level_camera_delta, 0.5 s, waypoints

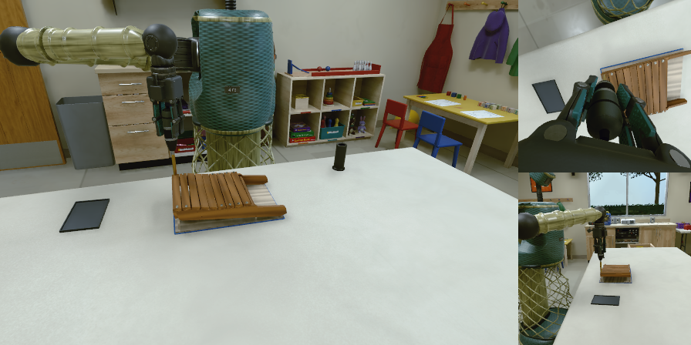R -251 295 865, 0 100 0, 96 0 -27, 35. Base. Camera 517, 1 45 89, 100 -2 0

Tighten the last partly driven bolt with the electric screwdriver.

R500494500500497500490 B500500500
